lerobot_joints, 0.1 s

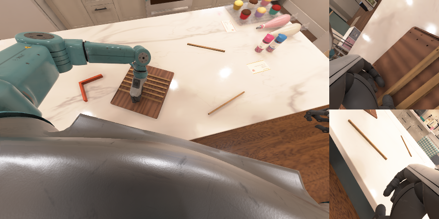R joints 51 87 -67 71 137 -59 -88, 399 -559 94, 0 0 -100, 64 77 0, 10, tips 17 29 107, 17 65 108, 6 43 74. L joints 75 38 -96 91 96 -90 -130, 377 220 7, 7 -1 -100, 100 -6 7, 10, tips 18 -29 106, 18 -64 108, 6 -44 74. Torso joints 280. Base. Head 15 69. Camera 133 14 549, 35 9 -93, 25 -97 0
{"right_j1.pos": 51.0, "right_j2.pos": 87.2, "right_j3.pos": -66.7, "right_j4.pos": 70.6, "right_j5.pos": 137.2, "right_j6.pos": -58.7, "right_j7.pos": -87.6, "right_grip.pos": 10, "right_thumb_x.pos": 17.3, "right_thumb_y.pos": 29.2, "right_thumb_z.pos": 106.7, "right_index_x.pos": 17.5, "right_index_y.pos": 65.0, "right_index_z.pos": 108.1, "right_middle_x.pos": 6.4, "right_middle_y.pos": 43.2, "right_middle_z.pos": 74.5, "left_j1.pos": 74.9, "left_j2.pos": 38.1, "left_j3.pos": -96.4, "left_j4.pos": 91.0, "left_j5.pos": 96.5, "left_j6.pos": -90.5, "left_j7.pos": -130.3, "left_grip.pos": 10, "left_thumb_x.pos": 17.5, "left_thumb_y.pos": -29.1, "left_thumb_z.pos": 106.0, "left_index_x.pos": 17.5, "left_index_y.pos": -64.5, "left_index_z.pos": 107.7, "left_middle_x.pos": 6.1, "left_middle_y.pos": -43.7, "left_middle_z.pos": 73.7, "t1.pos": 280.5, "forward.pos": 0.0, "left.pos": 0.0, "turn_left.pos": 0.0, "pan.pos": 14.5, "tilt.pos": 68.8}

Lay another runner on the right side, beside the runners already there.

{"right_j1.pos": 51.0, "right_j2.pos": 87.2, "right_j3.pos": -66.7, "right_j4.pos": 70.6, "right_j5.pos": 137.2, "right_j6.pos": -58.7, "right_j7.pos": -87.6, "right_grip.pos": 10, "right_thumb_x.pos": 17.3, "right_thumb_y.pos": 29.7, "right_thumb_z.pos": 106.8, "right_index_x.pos": 17.4, "right_index_y.pos": 65.0, "right_index_z.pos": 108.1, "right_middle_x.pos": 6.4, "right_middle_y.pos": 43.3, "right_middle_z.pos": 73.7, "left_j1.pos": 74.7, "left_j2.pos": 38.4, "left_j3.pos": -96.5, "left_j4.pos": 91.6, "left_j5.pos": 96.2, "left_j6.pos": -90.2, "left_j7.pos": -130.0, "left_grip.pos": 11, "left_thumb_x.pos": 17.5, "left_thumb_y.pos": -28.9, "left_thumb_z.pos": 106.0, "left_index_x.pos": 17.3, "left_index_y.pos": -65.3, "left_index_z.pos": 107.7, "left_middle_x.pos": 6.1, "left_middle_y.pos": -43.7, "left_middle_z.pos": 73.9, "t1.pos": 280.5, "forward.pos": 0.0, "left.pos": 0.0, "turn_left.pos": 0.0, "pan.pos": 14.5, "tilt.pos": 68.8}
